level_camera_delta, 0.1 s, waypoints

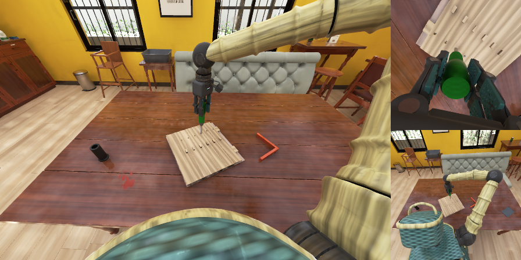R 32 362 525, 0 100 0, -68 0 -73, 36. Base. Camera 549, 0 69 72, 100 0 0

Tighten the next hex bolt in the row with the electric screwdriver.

R501504500500501500464 B500500501
